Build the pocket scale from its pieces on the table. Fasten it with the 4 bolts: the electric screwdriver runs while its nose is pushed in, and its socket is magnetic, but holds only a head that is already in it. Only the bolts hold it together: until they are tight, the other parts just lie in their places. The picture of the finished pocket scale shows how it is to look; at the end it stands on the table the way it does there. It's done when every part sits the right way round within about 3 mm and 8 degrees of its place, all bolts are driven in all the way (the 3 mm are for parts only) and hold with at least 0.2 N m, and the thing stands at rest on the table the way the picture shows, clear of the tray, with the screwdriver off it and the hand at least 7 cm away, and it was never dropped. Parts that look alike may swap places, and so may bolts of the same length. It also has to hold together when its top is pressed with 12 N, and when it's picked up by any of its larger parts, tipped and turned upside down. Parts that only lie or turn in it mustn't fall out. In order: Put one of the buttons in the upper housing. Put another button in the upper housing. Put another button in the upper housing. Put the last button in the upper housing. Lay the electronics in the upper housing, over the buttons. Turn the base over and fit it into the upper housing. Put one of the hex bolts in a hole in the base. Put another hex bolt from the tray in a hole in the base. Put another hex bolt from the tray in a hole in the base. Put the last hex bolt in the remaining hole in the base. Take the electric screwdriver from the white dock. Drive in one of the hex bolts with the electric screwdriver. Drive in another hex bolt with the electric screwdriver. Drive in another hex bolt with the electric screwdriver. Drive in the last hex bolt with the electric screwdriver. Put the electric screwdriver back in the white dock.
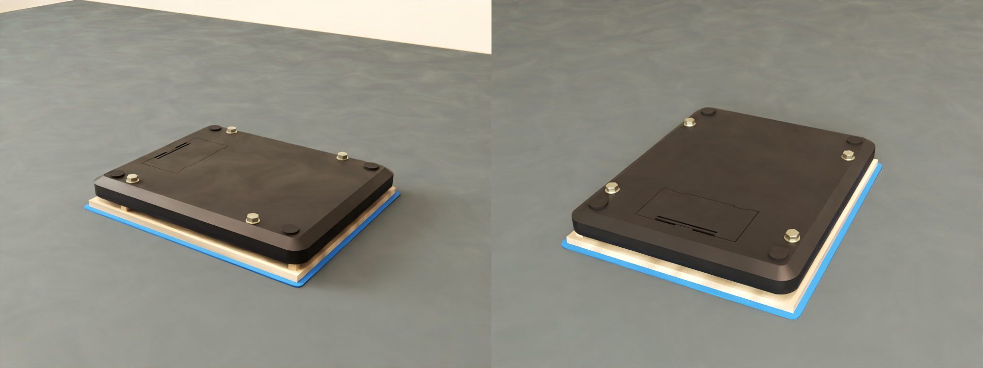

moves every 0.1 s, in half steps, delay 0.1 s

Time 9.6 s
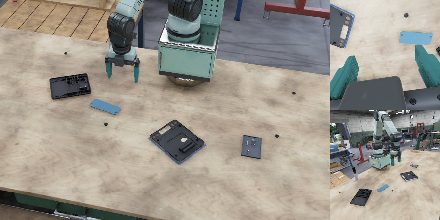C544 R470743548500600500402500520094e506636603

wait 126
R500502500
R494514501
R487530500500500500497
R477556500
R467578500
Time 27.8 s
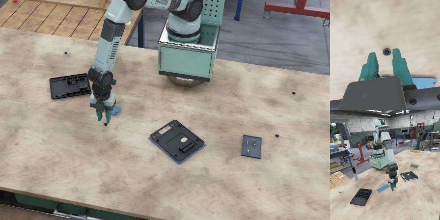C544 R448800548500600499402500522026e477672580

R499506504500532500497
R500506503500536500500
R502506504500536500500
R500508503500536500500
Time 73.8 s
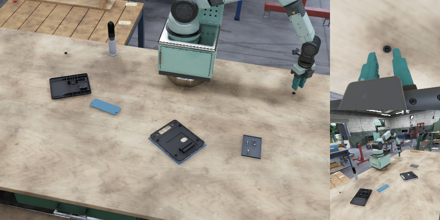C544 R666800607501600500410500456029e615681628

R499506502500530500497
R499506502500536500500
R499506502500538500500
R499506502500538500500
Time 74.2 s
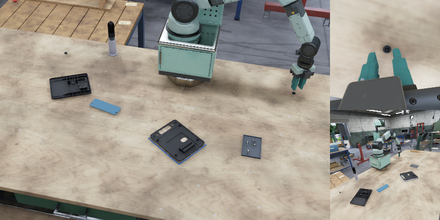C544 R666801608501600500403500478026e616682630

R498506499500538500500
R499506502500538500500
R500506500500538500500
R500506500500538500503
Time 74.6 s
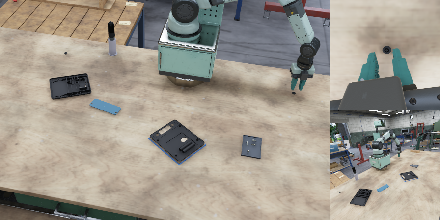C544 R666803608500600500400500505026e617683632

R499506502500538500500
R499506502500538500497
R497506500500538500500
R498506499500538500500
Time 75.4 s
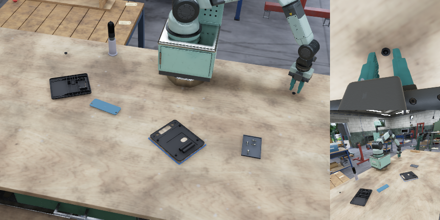C544 R665805608500600500417500556026e618686637

R499506502500538500503
R500506500500536500500
R500508500500536500500
R499510502500532500497
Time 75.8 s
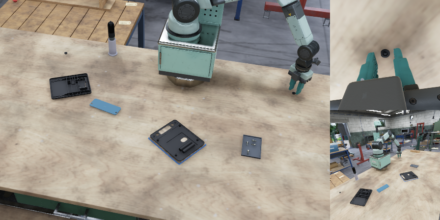C544 R665806608500600500436500577029e619688639

R499514502500518500500
R500516500
R501512498
R500508500
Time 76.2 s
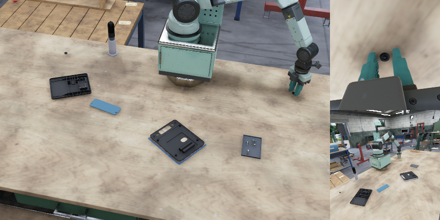C544 R665809609500600500448500586026e620691640

R500506500
R500506500
R500504500500502500503
hold
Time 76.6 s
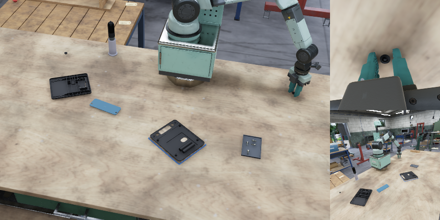C544 R665811608500600500448500585026e620692640

R500504500500500500497
hold
hold
hold
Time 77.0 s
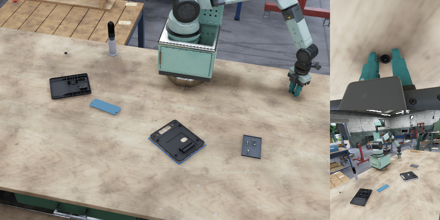C544 R665811608500600500449500586024e620692640

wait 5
Re496490472
hold
hold
hold
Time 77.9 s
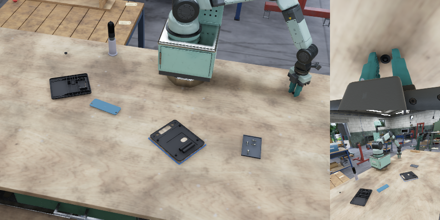C544 R665811608500600500449500586024e619690637

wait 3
R499500502
R499496502
hold
R501496498500500500497
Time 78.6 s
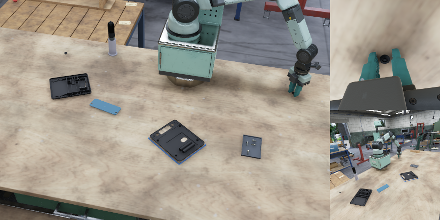C544 R665811609500600500449500586024e619690637

hold
hold
hold
R500500500498500499497
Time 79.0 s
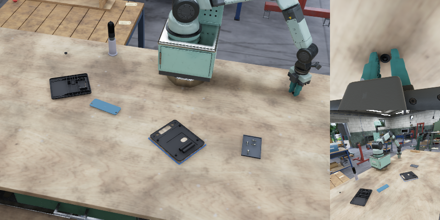C544 R665810608500600500449500586021e619690637

hold
R500500503500500500497
R500500500
R500500500500500500497
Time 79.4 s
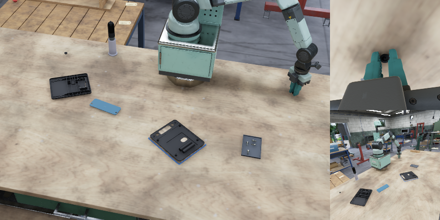C544 R665810609500600500449501586015e619690637

hold
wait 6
Re498496486
hold
hold
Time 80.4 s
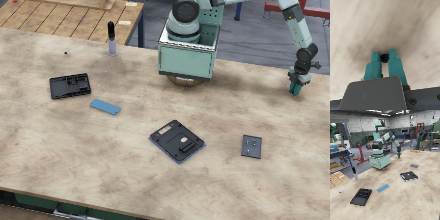C544 R665810609500600500448500586015e619689636

hold
hold
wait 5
R500490500
R498476499
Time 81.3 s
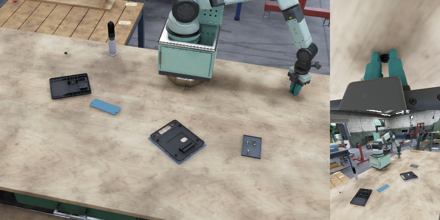C544 R665810609500600500449501586015e619689635

R485458494
R465444486500498500500
R439456474
R415480466502496501500
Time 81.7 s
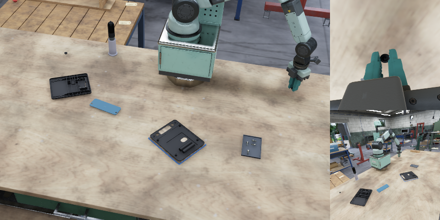C544 R660800606501600499448501585015e616681635

R400496459502496501500
R403498459500496500500
R401498458500496500500
R403498459500496500500
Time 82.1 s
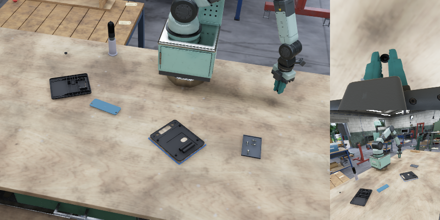C544 R640799598501600500445501584015e610670625

R402498461499496502500
R401498462500496503500
R402498463502496501500
R401496462500496500500
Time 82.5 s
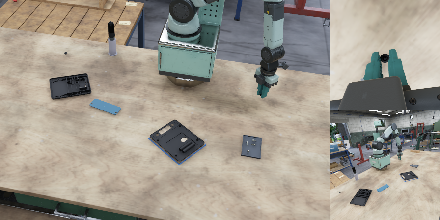C544 R619799589500600500443500582015e602664612

R401498462
R402500461500496500500
R402498461
R402496461502496501500
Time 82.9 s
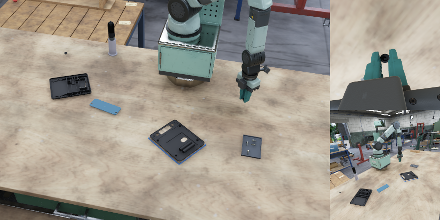C544 R598798581501600499440501580015e589660596

R405496460500496503500
R405498460499496502500
R405498460500496500500
R402498461
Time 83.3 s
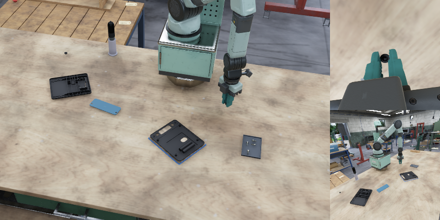C544 R577798573500600499438501578015e574658583

R403498462500496500500
R401500462
R402500461499496502500
R402500461499496502500
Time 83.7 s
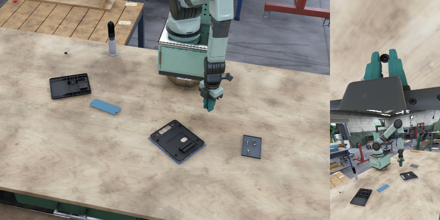C544 R556797564501600500436501577015e555657573

R401500462500496500500
R401502465500496500500
R404502465
R411500465502498501500
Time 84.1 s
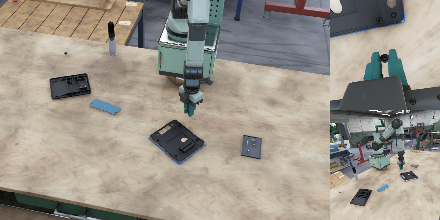C544 R535798556500600499434501575015e536658569

R424508468500498500500
R445518476500498500500
R468526486499498502500
R488530493
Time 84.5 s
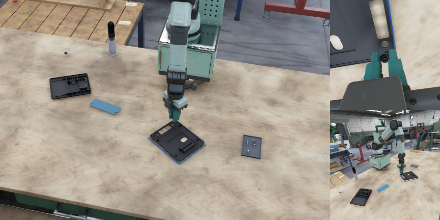C544 R520800550500600500432500574015e522661567

R497520498
R500508500500500500500
hold
R500500500
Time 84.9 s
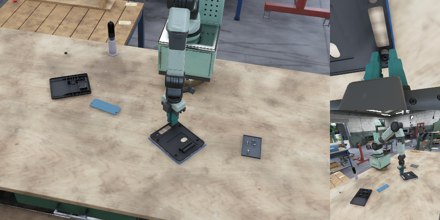C544 R520804550500600499432500573015e521664564

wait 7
R500502500
R500506500
R500508500
R500510500
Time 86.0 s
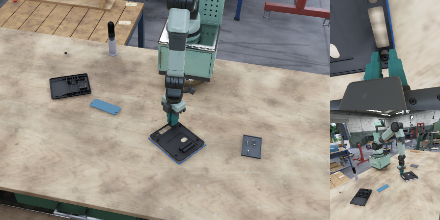C544 R520804550500600499432501573015e521665564

R500508500
R500506500
R500506500
R500506500
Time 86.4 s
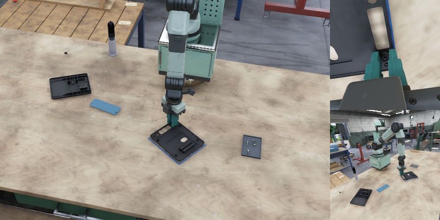C544 R520806550500600499432500573015e521666563

R498504499500500500506
hold
R500500500
hold
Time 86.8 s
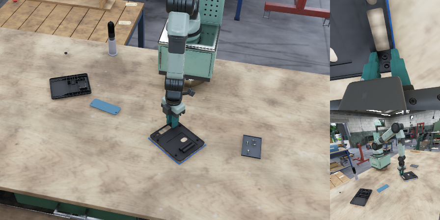C544 R519807550500600499432500573021e521667563

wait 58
R500498500
R500486500
R495474504500502500505
R478466519500508500500
R459466541500516500500
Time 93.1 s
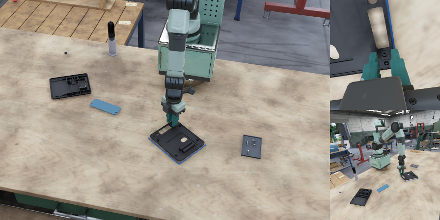C544 R519804550500600499432501574021e521665564

R441478558500524500500
R429492567500528500500
R426498572500530500500
R423498575500530500500
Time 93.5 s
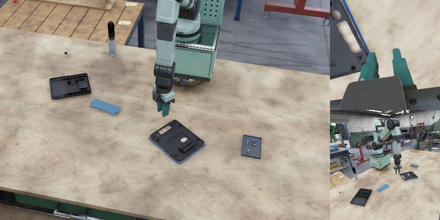C544 R507799561500600499445501584026e510659571

R423498575500530500500
R423502572500530500500
R421502571503530500500
R418500568503530500500
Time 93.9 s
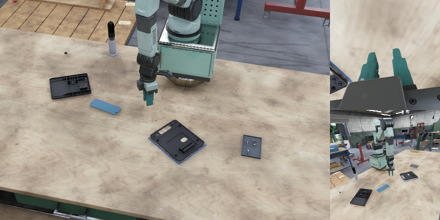C544 R491799576500600499465501594026e492658580

R418498568500530500500
R422496569500530500500
R424496570500530500500
R423496572500530500500
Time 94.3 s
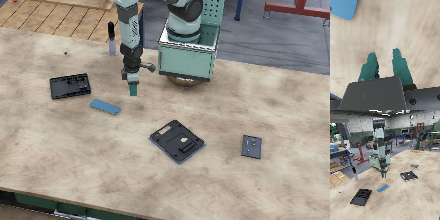C544 R474798591500600499487501599026e476658594

R420498575502530501500
R422498576502530501500
R424500573499530502500
R425500576500530500500
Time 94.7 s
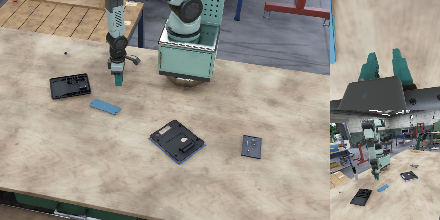C544 R457798607500600500509500600026e466658611

R425500576500530500500
R425500576502530501500
R423498575502530501500
R424498570500528500500
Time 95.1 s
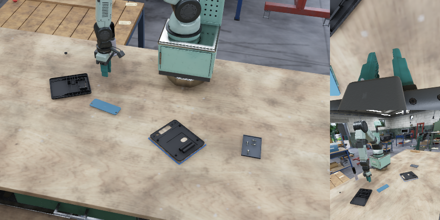C544 R441798623500600500531500595026e459660628

R424498570500530500500
R424498573500530500500
R424496573500530500500
R424496573502530501500
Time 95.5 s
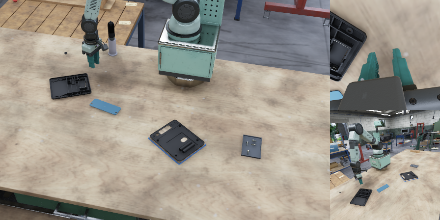C544 R426797637500600500549500587026e456663640

R424496570502530501500
R421498571500530500500
R424498573499530502500
R423500575500530503500
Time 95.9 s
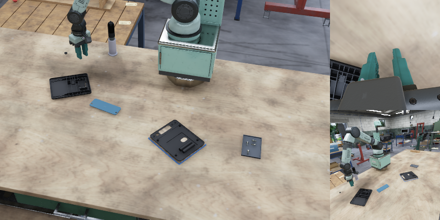C544 R408797654500600500569500573026e452669648

R426500574502528501500
R427498573500528500500
R429500567500528500500
R435508559500526500500
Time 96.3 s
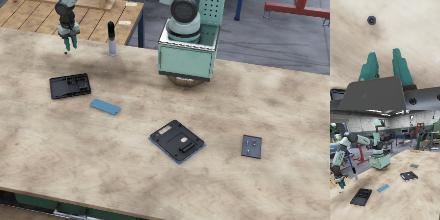C544 R392796670500600500583500556026e448680655

R457518537502516501500
R480522520500508503500
R494514505
hold
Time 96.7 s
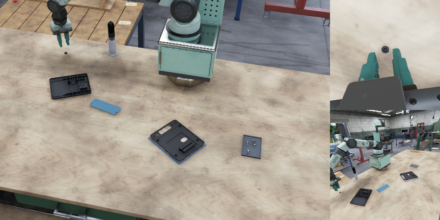C544 R383798679500600500589500545026e445691659

hold
R500500500
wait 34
R500508497500506500503
R502522491500516500500
